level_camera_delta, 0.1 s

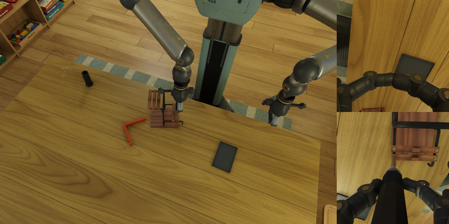R 51 937 626, -2 100 -2, -7 2 100, 22, tips 0 -21 144, 23 78 145, 0 18 145, -23 77 145. L 446 881 523, 0 100 1, -19 1 -98, 0, tips 0 7 127, 23 -88 141, 0 -4 130, -23 -80 144. Base. Camera 1143, 0 85 53, 100 0 0

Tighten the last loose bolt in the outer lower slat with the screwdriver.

R500501500500500500485t500519493i500500500m500470485 L500500500t500498499i500497498m500504497r500499500 B500500500
